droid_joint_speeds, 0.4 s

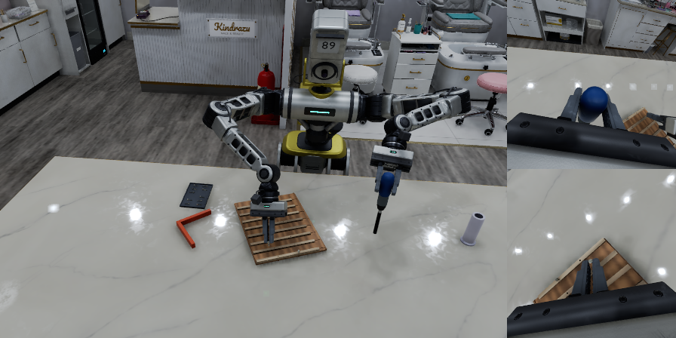R joints 104 30 -119 89 -109 47 -102, 606 -135 62, 56 9 -82, -7 -98 -16, 6. L joints 128 50 -116 108 -114 47 60, 584 186 283, 83 -17 -53, -21 -98 0, 34. Torso joints 286. Base. Camera 1492 -57 940, -82 -12 -57, -15 99 0

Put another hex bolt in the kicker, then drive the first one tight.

[-0.07, -0.14, -0.03, -0.16, -0.01, -0.25, -0.71, 1.00, 0.00, 0.00, 0.00, 0.00, 0.00, 0.00, 0.00, 1.00, 0.000, 0.000, 0.000, 0.000]
